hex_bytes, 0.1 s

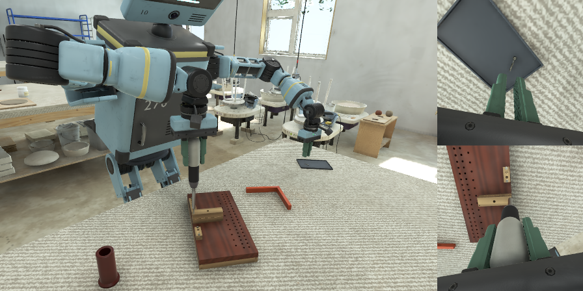R -57 303 655, 0 100 0, -93 0 -37, 35. L 433 488 1160, 0 100 0, -83 0 -55, 12. Base. Camera 1303, 1 37 93, 100 -4 0

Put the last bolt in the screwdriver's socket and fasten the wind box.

800800800800800800FE6800800800800800800E43800800800
